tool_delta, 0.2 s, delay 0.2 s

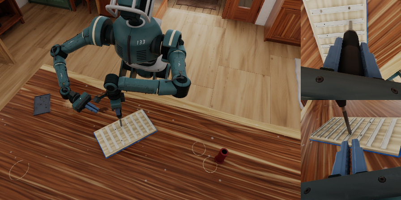R -313 991 685, 87 17 -47, -47 -1 -88, 5. L -174 899 621, -1 100 -1, -21 1 98, 28. Base. Camera 1072, -1 80 61, 100 1 0

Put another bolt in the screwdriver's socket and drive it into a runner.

R500500500500500500502 L502500500500499500472 B500500500
